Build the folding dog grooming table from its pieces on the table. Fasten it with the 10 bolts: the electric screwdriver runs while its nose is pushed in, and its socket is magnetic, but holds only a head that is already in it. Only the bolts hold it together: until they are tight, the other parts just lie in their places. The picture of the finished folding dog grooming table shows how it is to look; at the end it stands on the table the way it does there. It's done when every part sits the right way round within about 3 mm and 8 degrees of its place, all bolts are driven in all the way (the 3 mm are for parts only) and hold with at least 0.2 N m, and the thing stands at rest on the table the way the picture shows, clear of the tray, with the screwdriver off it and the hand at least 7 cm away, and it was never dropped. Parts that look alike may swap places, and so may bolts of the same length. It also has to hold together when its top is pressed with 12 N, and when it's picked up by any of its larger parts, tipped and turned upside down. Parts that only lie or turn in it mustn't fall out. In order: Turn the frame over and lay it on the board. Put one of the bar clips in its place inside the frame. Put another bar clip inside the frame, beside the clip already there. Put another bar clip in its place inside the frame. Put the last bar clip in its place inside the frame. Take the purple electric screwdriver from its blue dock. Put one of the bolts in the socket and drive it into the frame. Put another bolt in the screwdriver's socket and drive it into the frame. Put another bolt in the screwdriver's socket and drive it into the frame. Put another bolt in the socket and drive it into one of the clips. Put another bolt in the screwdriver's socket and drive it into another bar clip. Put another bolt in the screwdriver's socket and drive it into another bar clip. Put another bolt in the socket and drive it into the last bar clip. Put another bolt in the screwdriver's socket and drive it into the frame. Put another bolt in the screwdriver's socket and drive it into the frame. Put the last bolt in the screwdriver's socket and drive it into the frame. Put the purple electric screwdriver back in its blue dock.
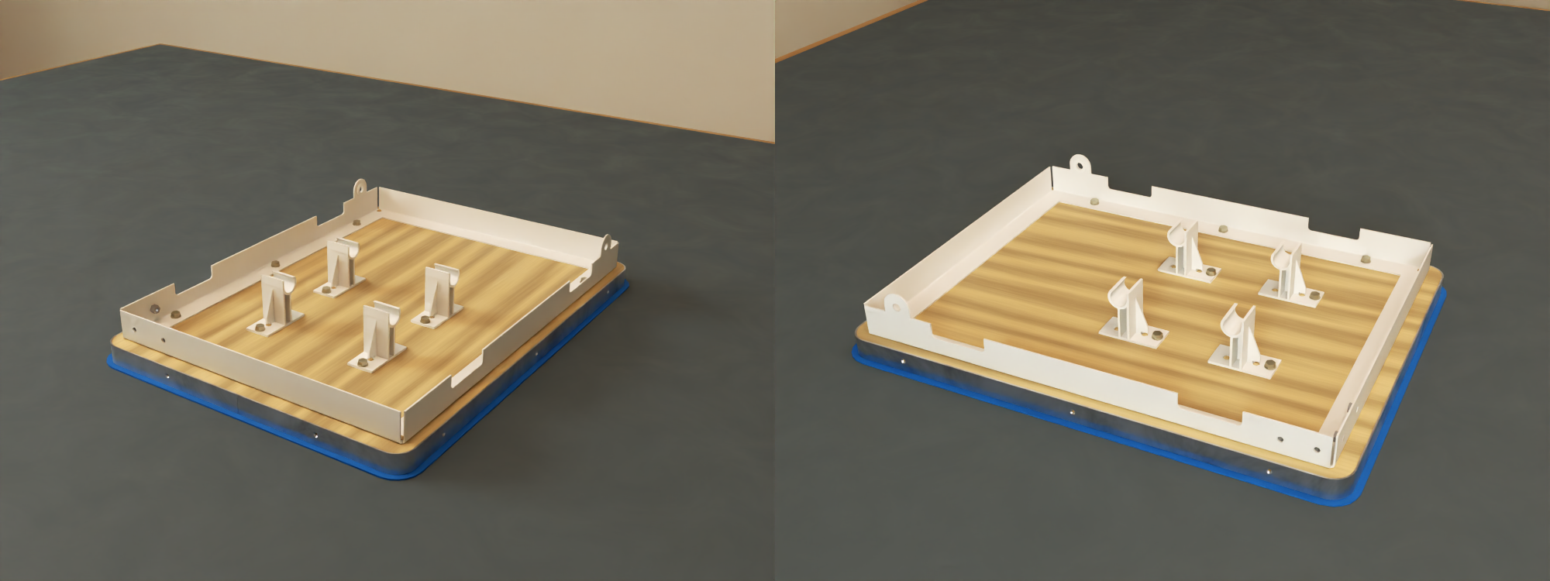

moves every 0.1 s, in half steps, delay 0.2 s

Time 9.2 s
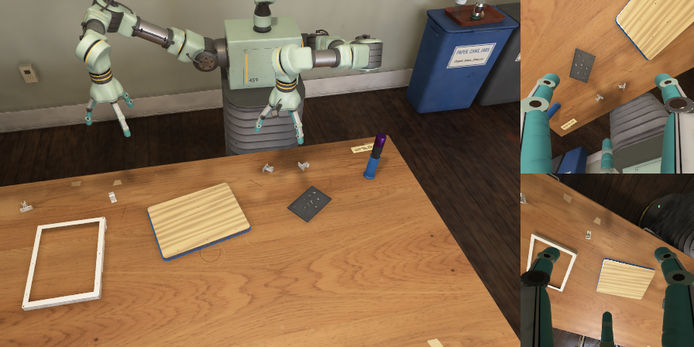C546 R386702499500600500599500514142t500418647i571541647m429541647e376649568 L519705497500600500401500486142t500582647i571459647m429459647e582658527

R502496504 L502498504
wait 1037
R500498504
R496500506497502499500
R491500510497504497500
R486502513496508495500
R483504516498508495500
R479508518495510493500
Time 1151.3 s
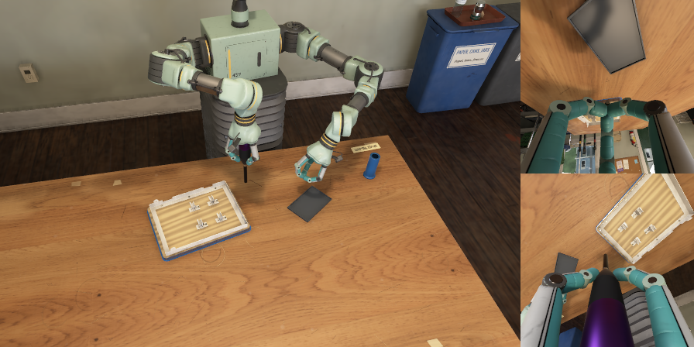C546 R491717474498600500434499575024t500478644i517508644m483508644e431661510 L539758490450583475563515424000t500508632i507496632m493496632e601704567

R573476571498442501500t502525485 L483490521431570497500
R572478573498442501500t502525485 L482492519429566496500
R571478572498442501500t502525485 L482492519423562494500
R571480572500442500500t502525485 L484492518421558493500
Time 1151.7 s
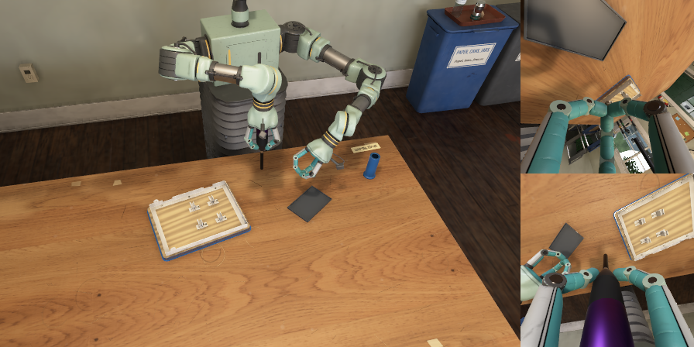C546 R504713486499600499412499547024t500478644i517508644m483508644e439657512 L536756492438572468525479405000t500508632i507496632m493496632e605711574

R567484567500446500500t502525485 L482492519420556492500
R560492561500452500500t502525485 L481492517417554491500
R548502549500462500500t502525485 L481494517417550491500
R529516531500474500500t502525485 L483494516415546489500
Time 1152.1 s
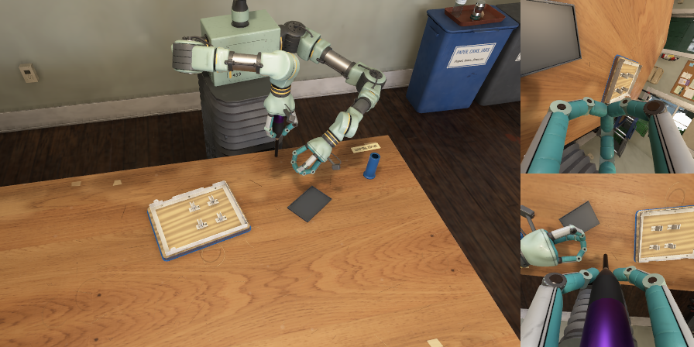C546 R516710498498600498401498514024t500478644i517508644m483508644e448654516 L533755495428558462491438422000t500508632i507496632m493496632e608719580

R512522517t502525485 L483494516412542488500
R502520505t502525485 L480492515409538487500
R499510503t502525485i469478471 L480492515409536487500
Rt502525485 L481492517407532486500
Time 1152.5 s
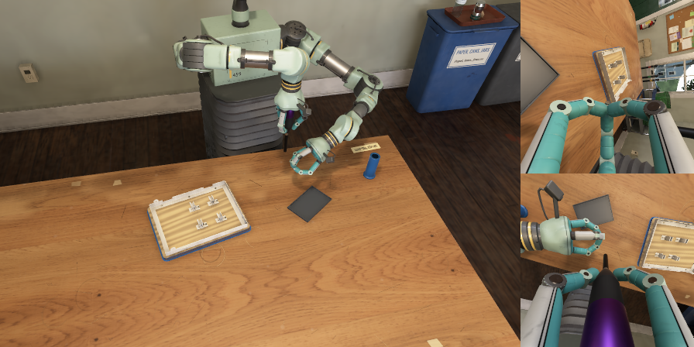C546 R523713505498600498400498496024t500478644i517508644m483508644e454655517 L530754498420543458469411467000t500508632i507496632m493496632e608729585

R498500501t502525486i469478472 L484492518406528485500
Rt502525485 L484492518406522485500
Rt502525486 L483492516408518486500
Rt502525485 L482492514418512488500i495503497
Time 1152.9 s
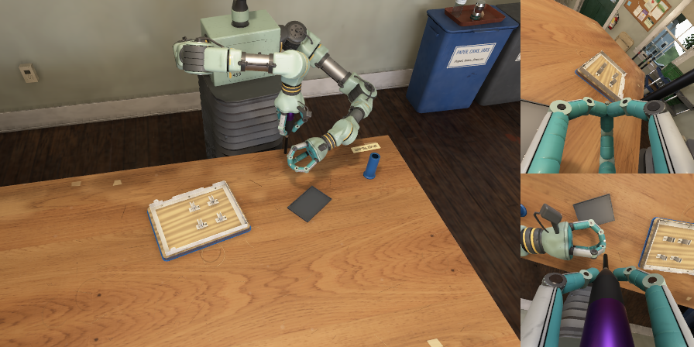C546 R524715505498600498400498496024t500478645i517508644m483508644e454656516 L527753500414526456460412525000t500508632i507496632m493496632e605741591

Rt502525485 L485492511432508489500
Rt502525485 L491494508453506492500i495502497
R497496503t502525485 L492494506469504494500t500497498
Rt502525485 L495496504
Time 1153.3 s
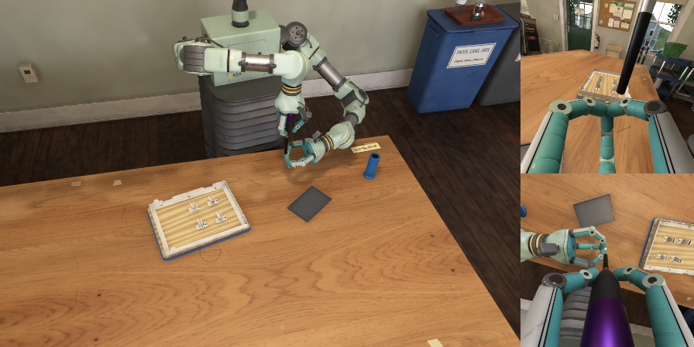C546 R524715505498600498400498496024t500478644i517508644m483508644e454656516 L525751502412511454457439567000t500508632i507496632m493496632e600752595

Rt502525485
Rt502525485
Rt502525485
Rt502525485
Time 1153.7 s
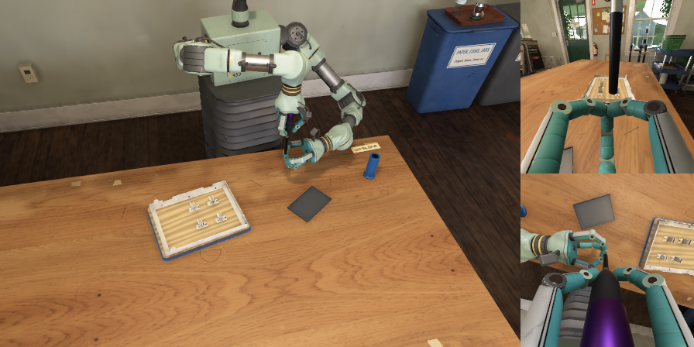C546 R524715505498600498400498496024t500478644i517508644m483508644e454656516 L524751503412507454457450575000t500508632i507497632m493496632e599754596

Rt502525485
Rt502525485
Rt502525485
Rt502525485
Rt502525485
Rt502525485
Rt502525485
Rt502525485
Rt502525485
Rt502525485
Rt502525485
Rt502525485
Rt502525485
Rt502525485
Rt502525485
Rt502525485
Rt502525485
Rt502525485
Rt502525485
Rt502525485
Rt502525485
Rt502525485
Rt502525485
Rt502525485
Rt502525485
Rt502525485
Rt502525485
Rt502525485
Rt502525485
Rt502525485
Rt502525485
Rt502525485
Rt502525485
Rt502525485
Rt502525485
Rt502525485
Rt502525485
Rt502525485
Rt502525485
Rt502525485
Rt502525485
Rt502525485
Rt502525485m523487484
Rt502525485
Rt502525485
Rt502525485
Rt502525485
Rt502525485
Rt502525485
Rt502525485
Rt502525485
Rt502525485
Rt502525485
Rt502525485
Rt502525485
Rt502525485
Rt502525485
Rt502525485
Rt502525485
Rt502525485
Rt502525485 Lt500497499
Rt502525485
Rt502525485 Lm504503497
Rt502525485 Li494502496
Rt502525485
Rt502525485 Lm505503497
Rt502525485
Rt502525485
Rt502525485 Lt500497498
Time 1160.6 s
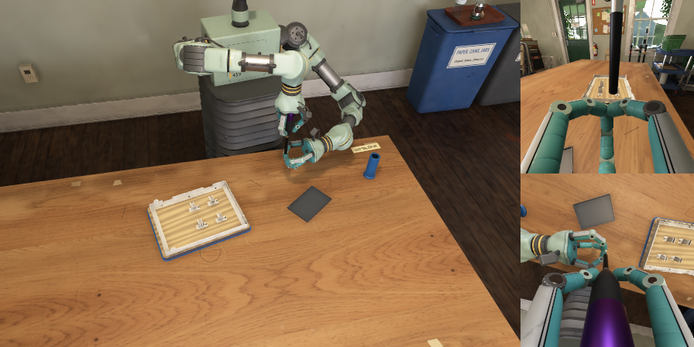C546 R524715505498600498400498496024t500478644i517508644m483508644e454656516 L524751503412507454457450575000t500508632i507496633m493496633e599754596

Rt502525485
Rt502525485
Rt502525485
Rt502525485
Rt502525485
Rt502525485
Rt502525485
Rt502525485
Rt502525485
Rt502525485
Rt502525485
Rt502525485
Rt502525485
Rt502525485
Rt502525485
Rt502525485
Rt502525485
R499500498t502525485
R501504493t502525485
R502508490t502525485
R501506493t502525485
R499508498t502525485
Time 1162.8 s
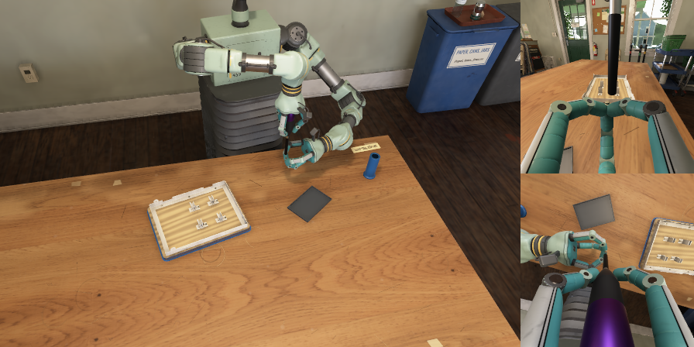C546 R524716504498600498400498496024t500478644i517508644m483508644e455657516 L524751503412507454457450575000t500507632i507496633m493496633e599754596

R496512502t502525485
R497512503t502525485
Rt502525485
R497500503t502525485
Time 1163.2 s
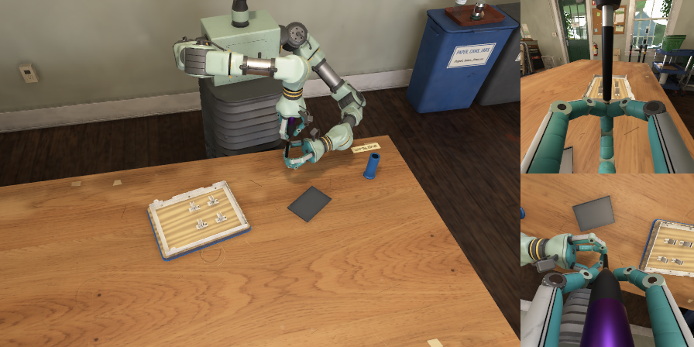C546 R525718503498600498400498496024t500478644i517508644m483508644e455658515 L524751503412507454457450575000t500507632i507496633m493496633e599754596

Rt502525486
Rt502525485
Rt502525485
Rt502525485
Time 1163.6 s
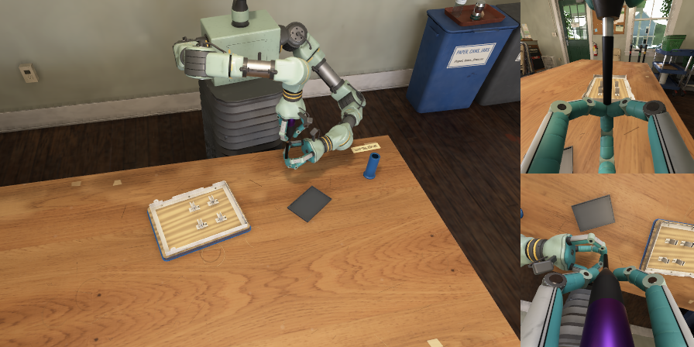C546 R525719503498600498400498496024t500478645i517508645m483509644e455659515 L524751503412507454457450575000t500507632i507496633m493496633e599754596

R496496502t502525485
Rt502525485
Rt502525485
Rt502525486
Rt502525485
Rt502525485
Rt502525485
Rt502525485
Rt502525485
Rt502525485
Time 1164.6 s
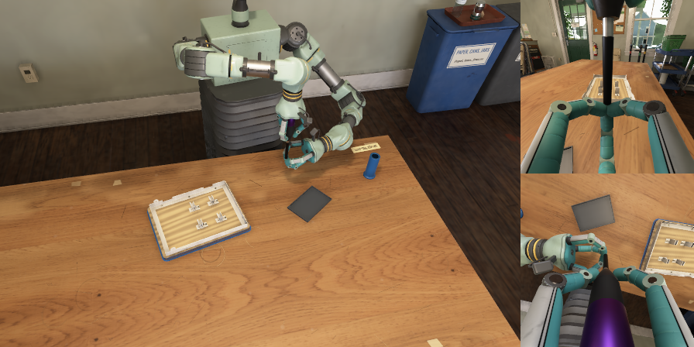C546 R524719503498600498400498496024t500478644i517508644m483508644e455659515 L524751503412507454457450575000t500507632i507496633m493496633e599754596

Rt502525485
R499498503t502525485
Rt502525485
Rt502525485
R496492502t502525485
R496488502t502525485
R496482502t502525485
R497478503t502525485
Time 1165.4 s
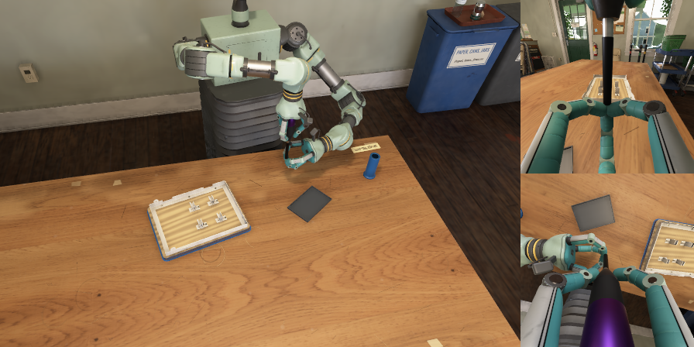C546 R525719503498600498400498496024t500478644i517508645m483509644e456659515 L524751503412507454457450575000t500507632i507496633m493496633e599754596

R496476506t502525485
R496478506t502525485 Lt500497498i495503496m505503496
R494482507t502525485 Lt500496498i494503496m506504496
R496496502t502525485 Lm506504495
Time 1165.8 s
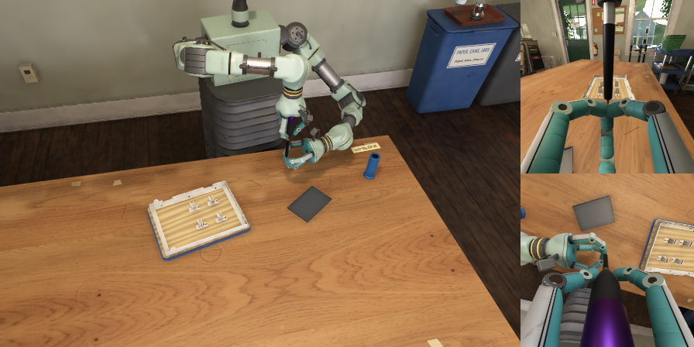C546 R525717503498600498400498496024t500478644i517508644m483508644e456658515 L524751503412507454457450575000t500507632i506497632m494496633e599754596

Rt502525485 Lt500496497i493504495m507504495
Rt502525485 Lt500495497
Rt502525485
Rt502525485
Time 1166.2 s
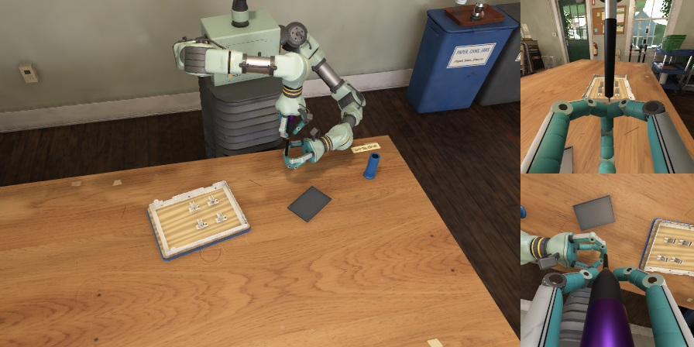C546 R524716504498600498400498496024t500478644i517508644m483508644e455657516 L524751503412507454457450575000t500506632i506497632m494496632e599754596

Rt502525485
Rt502525485
Rt502525485
Rt502525485
Rt502525485
Rt502525485
Rt502525485
Rt502525485
Rt502525485
Rt502525485
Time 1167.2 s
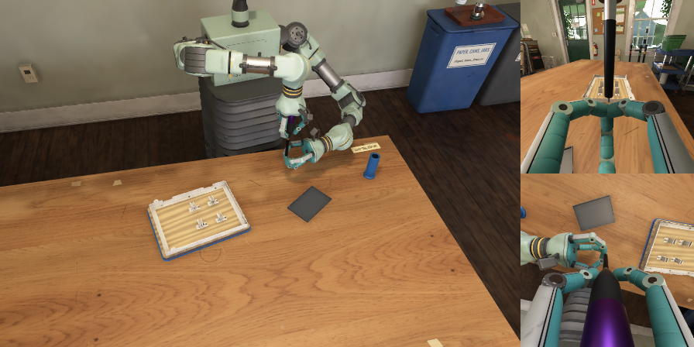C546 R524716504498600498400498496024t500478644i517508644m483508644e455657516 L524751503412507454457450575000t500506632i506497632m494496632e599754596

Rt502525485
Rt502525485
Rt502525485
Rt502525485
Rt502525485
Rt502525485
Rt502525485
Rt502525485m523486484
Rt502525485
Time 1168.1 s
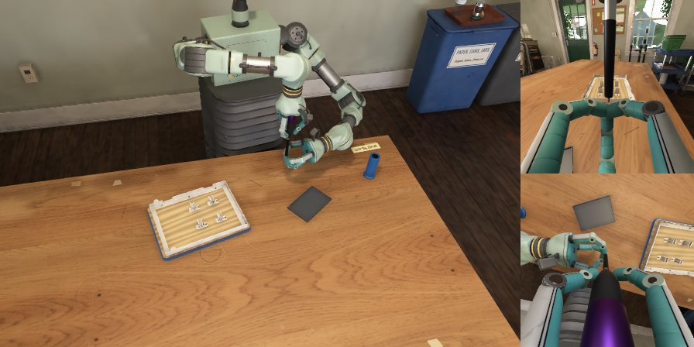C546 R524716504498600498400498496024t500478644i517508644m483508644e455657516 L524751503412507454457450575000t500506632i506497632m494496632e599754596

Rt502525485
Rt502525485
Rt502525485
Rt502525485
Rt502525485
Rt502525485
Rt502525485
Rt502525485
Rt502525485
Rt502525485
R497490503t502525485 L504498505t500496497
R497478503t502525485 L523500514t500499499i497502497m504502497
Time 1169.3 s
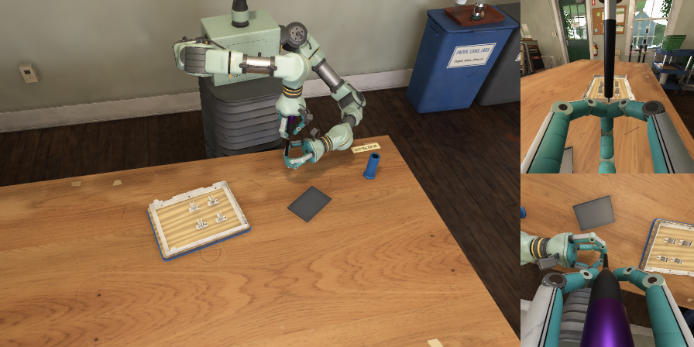C546 R524716504498600498400498496024t500478644i517508644m483508644e455657516 L524751503412507454457450575000t500506632i506497632m494496632e599754596

R497470503t502525485 L541502524t500505500i503498499m497499499
Rt502525485 L553504531t500508501i506496500m494497500
R497486503t502525485 L548504529
Rt502525485 L530502519
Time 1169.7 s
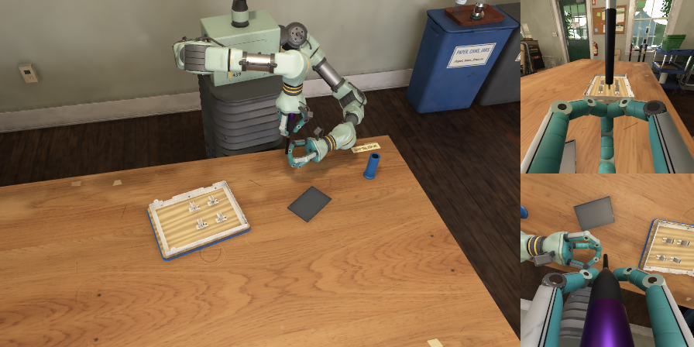C546 R524714504498600498400498496024t500478644i517508644m483508644e455656516 L529752505412507454457450575001t500509631i507496632m492495632e600754599

Rt502525485
Rt502525485
Rt502525485
Rt502525485
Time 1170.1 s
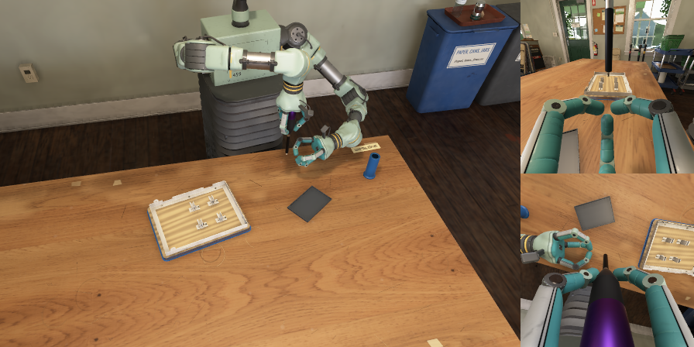C546 R525713504498600498400498496024t500478644i517508644m483508644e456655517 L534752508412507454457450575011t500514633i512493632m488493633e603754604

Rt502525485 L498496501
Rt502525485
Rt502525485
Rt502525485
Rt502525485
Rt502525485 B500501502
Rt502525485 B502506514
Rt502525485 B503514532
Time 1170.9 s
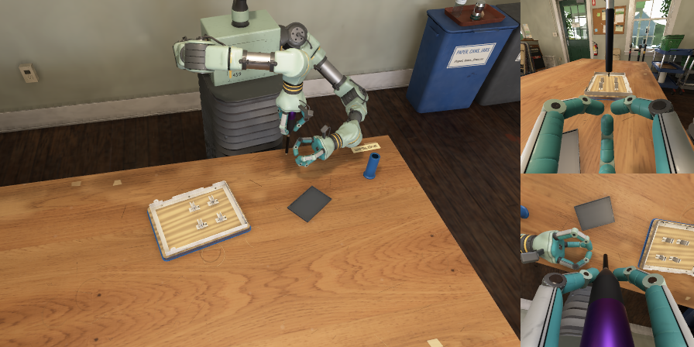C546 R524713504498600498400498496024t500478644i517508644m483508644e455655517 L534752508412507454457450575011t500514633i512493632m488493633e603754603

Rt502525485 B505522549
Rt502525485 B505527558
Rt502525485 B506527558
Rt502525485 B505523549
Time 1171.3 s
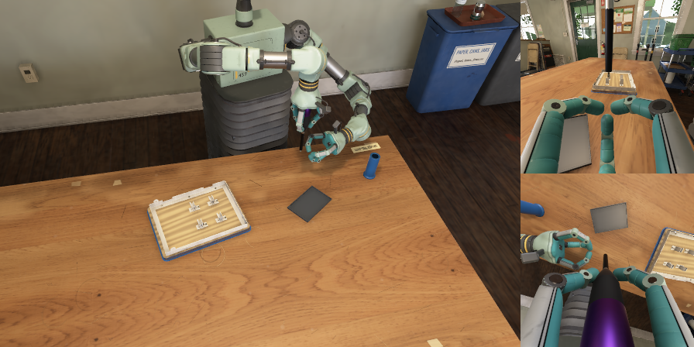C546 R541713509499600498401499486024t500478644i517508644m483508644e469655516 L551752514417508445449450570011t500514633i512493632m488493633e609754614

Rt502525485 B504515533
Rt502525485 B502508517
Rt502525485m524487484 B502506516
Rt502525485 B506512530
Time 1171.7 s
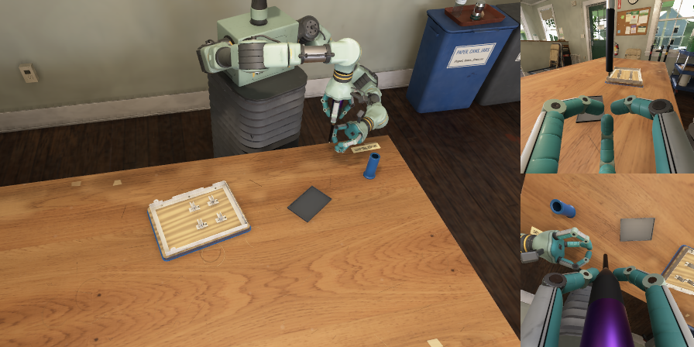C546 R565713520498600497404498474024t500478644i517508644m483508644e493655517 L574753526424507435441450564011t500514633i512493632m488493633e618753633

Rt502525485 B509519548
Rt502525486 B512525558
Rt502525485 B512526559
Rt502525485 B510522551
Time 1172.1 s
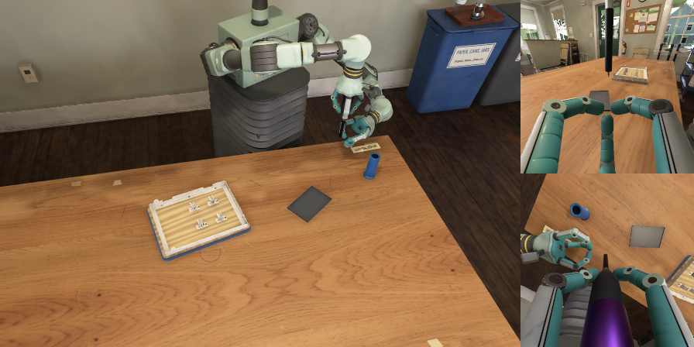C546 R578713527500600498407499465024t500478644i517508645m483508644e507655518 L587752534431508428435450557011t500514633i512493632m488493633e622754644

Rt502525485 B506514535
Rt502525485 B503506516
Rt502525485
Rt502525485
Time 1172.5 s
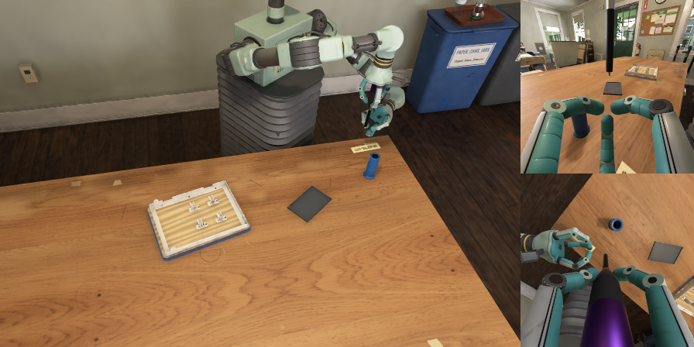C546 R601713541499600497412497453024t500478644i517508644m483508644e531655522 L608753549440507420429450549011t500514633i512493632m488493633e627753664

Rt502525485
Rt502525485
Rt502525485
Rt502525485
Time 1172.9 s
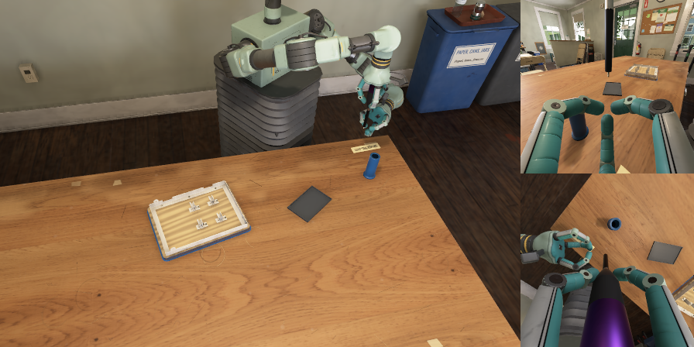C546 R600713540500600497412499453024t500478644i517508644m483508644e532655522 L606752548440507420429450549011t500514633i512493632m488493633e627754664

Rt502525485
Rt502525485
Rt502525485
Rt502525485
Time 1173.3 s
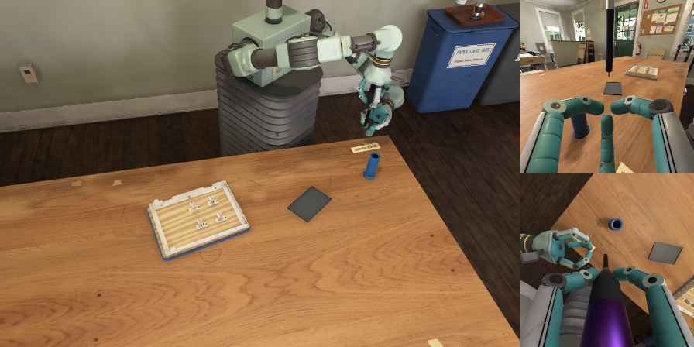C546 R600713541499600497412498453024t500478644i517508644m483508644e532655522 L607752549440507420429450549011t500514633i512493632m488493633e627754664

Rt502525485
Rt502525485
Rt502525485
Rt502525485
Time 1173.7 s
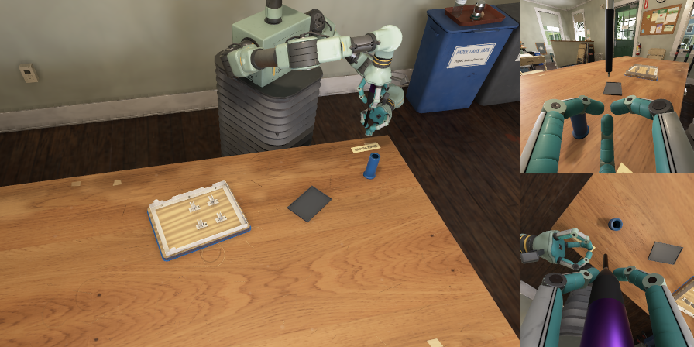C546 R600713541499600497412498453024t500478644i517508644m483508644e532655522 L607752549440507420429450549011t500514633i512493632m488493633e627754664

Rt502525485
Rt502525485
Rt502525485
R496496500t502525485
R487496495500504500500t502525485 L504496509505500496500
R475498487500508500500t502525485 L511494519511500491500
R456502474500516500500t502525485 L528488538524500481500
